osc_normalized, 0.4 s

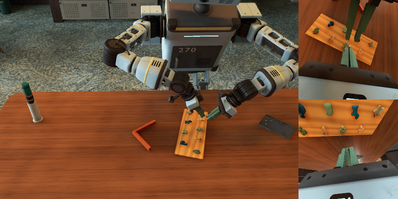R 480 -23 107, 0 54 -84, -100 0 0, 12. L 481 19 81, 0 -66 -75, -100 0 0, 2. Base. Camera 1353 -278 893, -78 1 -63, 2 100 0

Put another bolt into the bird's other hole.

[0.002, 0.018, -0.010, 0.000, 0.000, 0.000, 0.78, -0.005, -0.016, -0.002, 0.000, 0.000, 0.000, 1.00, 0.000, 0.000, 0.000]
